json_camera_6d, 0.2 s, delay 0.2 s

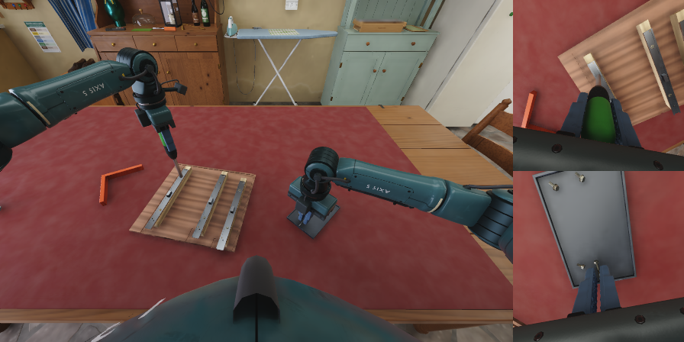R 138 134 568, 0 70 71, 71 50 -49, 6. L -255 -81 575, 0 71 71, 60 56 -57, 30. Base. Head 0 45. Camera 523, 0 -71 -71
{"right": {"position": [0.138, 0.134, 0.568], "rotation": [0.705, -0.504, 0.500, 0.710, 0.502, -0.495], "gripper": 0.006}, "left": {"position": [-0.255, -0.081, 0.575], "rotation": [0.802, -0.425, 0.421, 0.598, 0.565, -0.569], "gripper": 0.030}, "base": [0.000, 0.000, 0.000], "head": [0.000, 0.784]}

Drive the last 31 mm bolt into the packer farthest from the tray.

{"right": {"position": [0.136, 0.139, 0.571], "rotation": [0.705, -0.503, 0.501, 0.710, 0.500, -0.496], "gripper": 0.008}, "left": {"position": [-0.256, -0.076, 0.580], "rotation": [0.802, -0.426, 0.419, 0.598, 0.565, -0.569], "gripper": 0.000}, "base": [0.000, 0.000, 0.000], "head": [0.003, 0.784]}
